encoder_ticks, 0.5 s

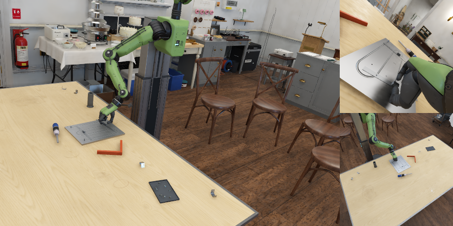R joints -37 49 92 -67 112, 184 -565 775, -8 -11 -99, 6 -99 10, 10, tips 18 29 106, 18 65 107, 6 44 74, -10 41 66. Torso joints 795. Base. Camera 1662 -1429 1657, -67 63 -40, 63 76 15
1627,2603,3091,1283,3318,10,18,29,106,18,65,107,6,44,74,-10,41,66,795,0,0,2048

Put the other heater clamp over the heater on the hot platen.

1638,2593,3069,1303,3303,10,18,30,106,18,64,107,6,44,73,-10,41,66,795,0,0,2048
